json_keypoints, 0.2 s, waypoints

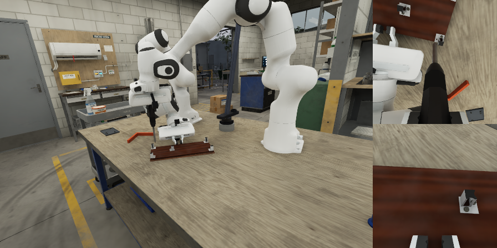R 384 -33 790, 42 72 -55, 87 -50 0, 14. L 487 -100 983, -8 -24 -97, 94 -34 1, 28. Camera 923 667 1168, -62 -72 -30, -74 67 -7
{"right": {"points": [334.4, -119.9, 856.8, 369.7, -24.9, 790.3, 399.1, -41.8, 790.4]}, "left": {"points": [496.4, -70.3, 1098.7, 509.7, -107.8, 982.9, 464.4, -91.2, 982.4]}}

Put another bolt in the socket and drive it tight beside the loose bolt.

{"right": {"points": [334.5, -119.6, 852.5, 369.8, -25.1, 785.4, 399.0, -42.0, 785.5]}, "left": {"points": [496.4, -70.1, 1099.6, 496.5, -102.8, 983.7, 477.7, -95.9, 983.5]}}
